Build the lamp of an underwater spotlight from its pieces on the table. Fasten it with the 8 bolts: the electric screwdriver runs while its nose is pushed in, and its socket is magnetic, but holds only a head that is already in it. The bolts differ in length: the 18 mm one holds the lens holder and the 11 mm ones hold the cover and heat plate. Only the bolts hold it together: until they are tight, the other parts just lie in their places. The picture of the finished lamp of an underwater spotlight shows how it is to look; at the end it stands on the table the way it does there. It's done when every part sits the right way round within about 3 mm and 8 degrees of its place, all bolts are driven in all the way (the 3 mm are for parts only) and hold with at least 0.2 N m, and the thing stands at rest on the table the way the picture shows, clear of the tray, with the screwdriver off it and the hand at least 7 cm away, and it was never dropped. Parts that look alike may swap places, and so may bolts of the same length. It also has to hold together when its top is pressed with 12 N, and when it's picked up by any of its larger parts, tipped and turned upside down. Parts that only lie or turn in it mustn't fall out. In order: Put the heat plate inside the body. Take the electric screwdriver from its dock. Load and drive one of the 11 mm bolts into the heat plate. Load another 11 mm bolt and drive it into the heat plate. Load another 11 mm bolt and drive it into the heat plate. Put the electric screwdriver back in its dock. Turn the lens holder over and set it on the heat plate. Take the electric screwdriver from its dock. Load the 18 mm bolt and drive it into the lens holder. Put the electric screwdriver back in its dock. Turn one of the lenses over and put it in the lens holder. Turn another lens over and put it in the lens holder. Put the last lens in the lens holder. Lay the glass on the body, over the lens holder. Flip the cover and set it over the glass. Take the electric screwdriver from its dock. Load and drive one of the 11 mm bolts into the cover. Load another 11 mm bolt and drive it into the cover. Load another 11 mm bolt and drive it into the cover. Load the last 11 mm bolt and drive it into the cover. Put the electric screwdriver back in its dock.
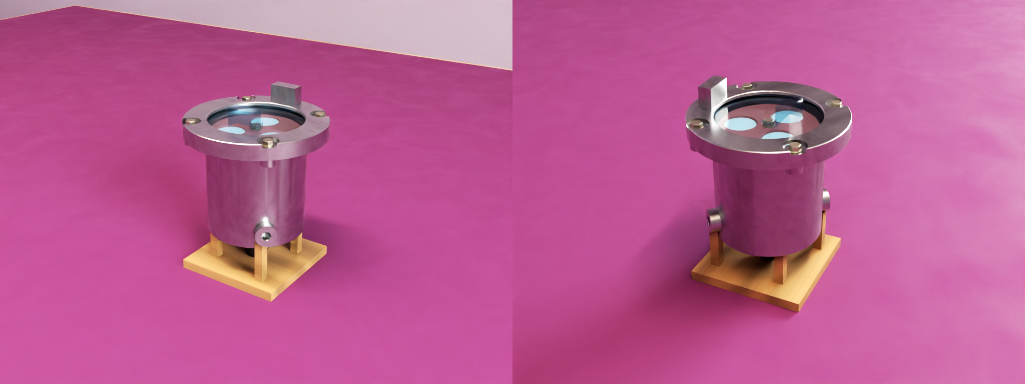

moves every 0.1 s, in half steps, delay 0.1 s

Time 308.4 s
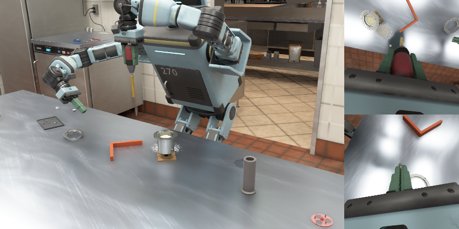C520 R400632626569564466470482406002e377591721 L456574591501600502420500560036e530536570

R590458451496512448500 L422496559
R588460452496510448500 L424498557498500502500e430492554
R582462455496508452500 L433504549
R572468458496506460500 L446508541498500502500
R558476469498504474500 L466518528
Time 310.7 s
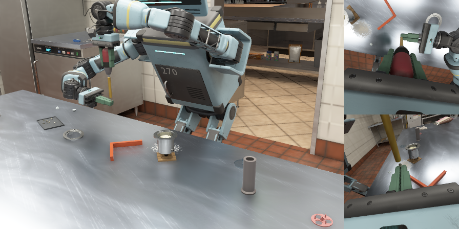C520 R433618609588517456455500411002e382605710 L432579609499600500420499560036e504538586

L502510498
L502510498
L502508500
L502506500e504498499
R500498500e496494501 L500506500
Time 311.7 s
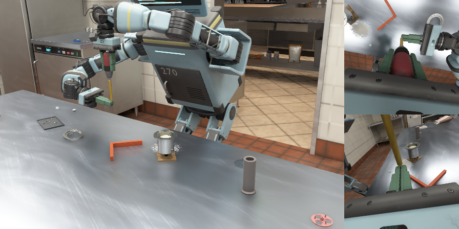C520 R432619609588518456455500411002e382604710 L432583609499600500420499560036e505539584

hold
hold
L500502500
L500498500
L500496502
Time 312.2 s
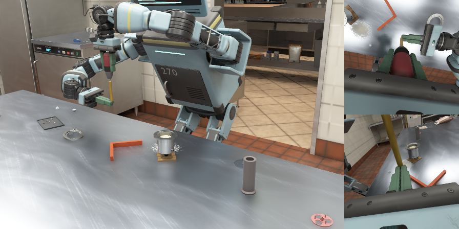C520 R432619609588517455455500411002e382604710 L433583609499600500420499560036e505539584

L500496502
L500496502
hold
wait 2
R500502500500500500515 L500498500
R500502500500500500512
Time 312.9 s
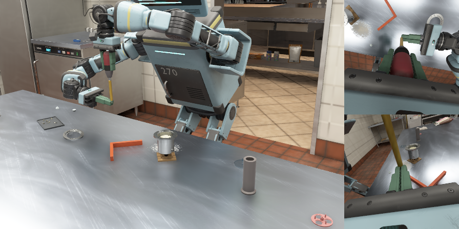C520 R433618609588517456455500411002e382604710 L433582609499600500420500560036e505539585

hold
hold
hold
L500494500
L500488500
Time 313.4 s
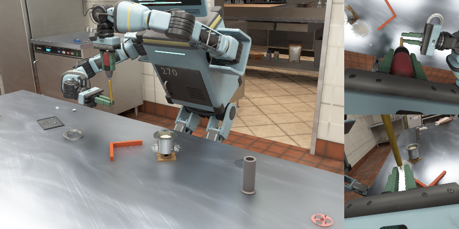C520 R432618609588517456455500411014e382604710 L433582609499600500420499560036e505539585

L500480502
L500474502
L500476500
L500482500
L500490500
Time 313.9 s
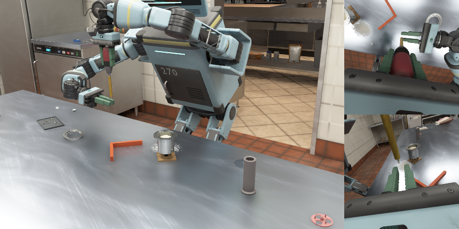C520 R433618609588517456455500411014e382604710 L432578609499600500420499560036e505537586

L500494500
hold
hold
hold
hold
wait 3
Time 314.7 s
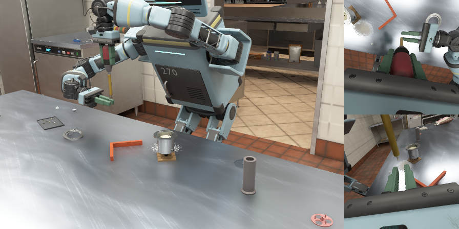C520 R432618609588517456455500411014e382604710 L432576609499600500420499560036e505537586

hold
hold
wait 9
R494500503 L502500498
R485498508 L507502493
R469500519508502501500 L516504487
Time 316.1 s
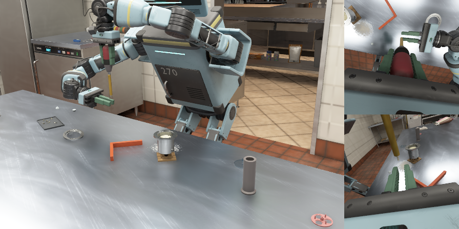C520 R432618609588517456455500411014e382604710 L433576609499600500420499560036e505537586

R450504530522504501500 L525506480
R439510538539508502500 L536508472e536496470
R434522543556514505500 L547512464498500498500
R434532545566520506500 L554514457
R434536545572526505500 L554516455
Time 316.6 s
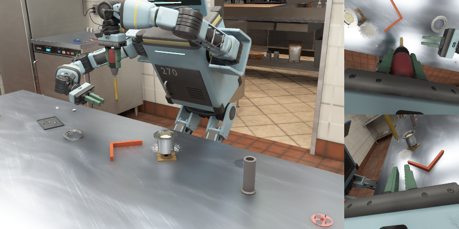C520 R418621617585531456449523417014e379596718 L441579602500600499420500560036e513537579

R432536545572530507503 L553516453
R432536545570534509500e493454519 L553514453498500498500
R432534545566538510495 L553512453
R430532545563542512500 L553512453498500498500e558506473
R429532548563548512500 L555516451
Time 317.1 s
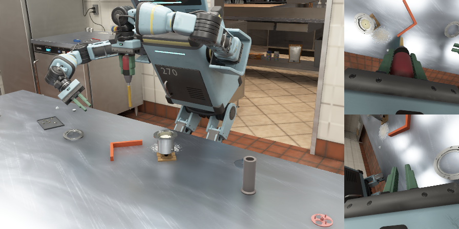C520 R400630630569563464428560466016e377585724 L455584589500600498420501560036e528540568

R429532548559552515500 L553516453
R429532548555554516500 L554516455498500498500
R431530547549556519500 L556514457e558510483
R430528545546558521500 L554514455
R432526545544562523503 L551516453498500498500
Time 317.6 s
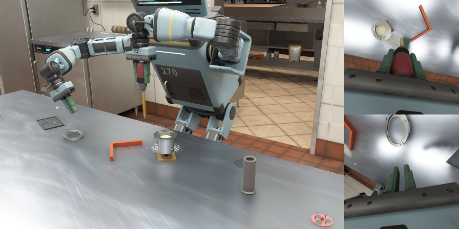C520 R380639643544587477421549536012e377579729 L471589576501600496420503560036e545544562

R430526545538564524500 L551516453
R429528548535564527495 L551514453e558512493
R433530547528562526500 L550514460498500500500
R441530540522556525500 L545516465
R454532532516544522500 L534518472
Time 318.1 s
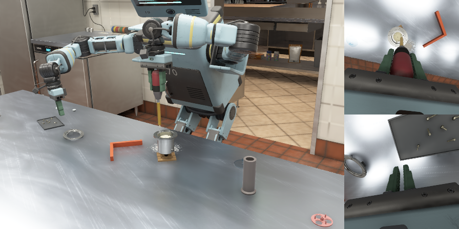C520 R361647656513599493453512587010e377577731 L485593564501600495420504560036e560548559

R473534519508528515500e499500496 L521518480500500498500
R487530510503514508500 L510514488
R495522505 L503508495
R500514502 L502504500
hold
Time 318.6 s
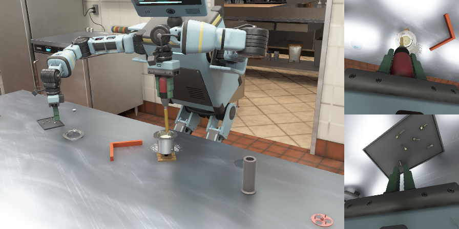C520 R354655661500600499474501597010e377578731 L490598559502600494420505560036e566551558

hold
R500500500
hold
hold
hold
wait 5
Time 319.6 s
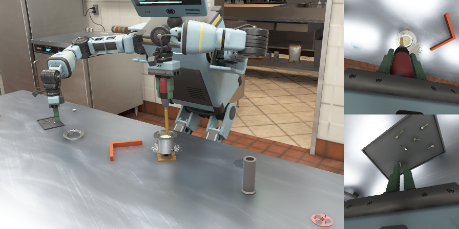C520 R354655660500600499474501597010e377578731 L490598559502600494420505560036e566552558

hold
hold
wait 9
R500502500502502500500 L500502502
R500506498502504500500 L498508502
R500512498500504500500 L500514500
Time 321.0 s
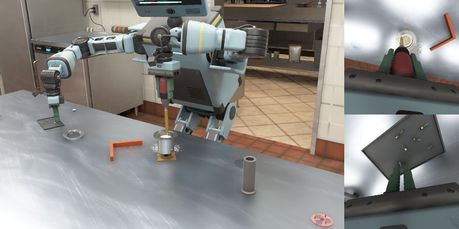C520 R354656660500600500475500597010e377578731 L490599559502600494420505560036e566552558

R500514498500504500500 L500518500
R500512498 L500516500
L498512500
R500502500 L500508500
L500504500
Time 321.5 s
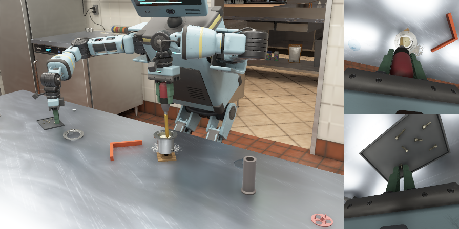C520 R354658660500600500477500597010e377579729 L490603559502600494420505560036e566554558

L500502500
L500504500
L500506500
L500508500
hold
L502506500
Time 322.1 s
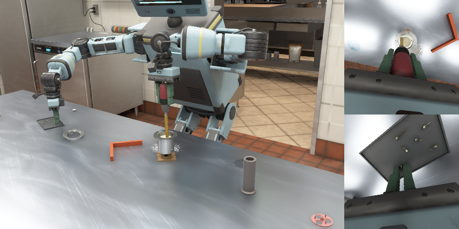C520 R354658660500600500477500597010e377579729 L490604559502600494420505560036e566554558

hold
L502506500
hold
hold
hold
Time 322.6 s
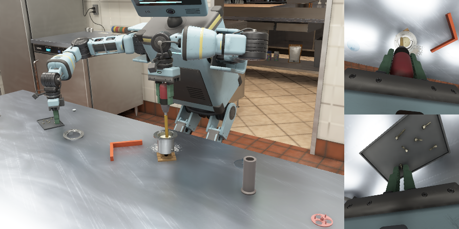C520 R354658660500600500477500597010e377579729 L490604559501600494420504560036e566554558

R500502500500502500497
L502504500
R500502500500500500495 L502502500
L504502497
L506502497
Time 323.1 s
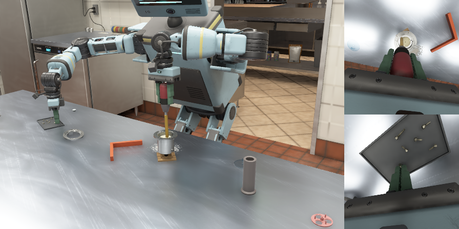C520 R354658660500600500478500597002e377579729 L490603559501600494420504560036e566554558

hold
hold
L500500502
hold
hold
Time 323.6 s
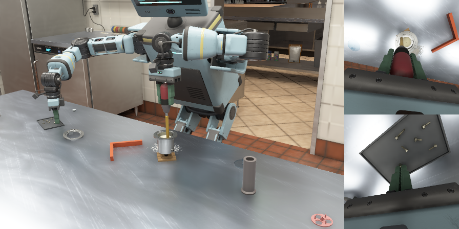C520 R354658660500600500478500597002e377579729 L491604559501600494420505560036e567555558

hold
L500498498
hold
hold
hold
L500500500
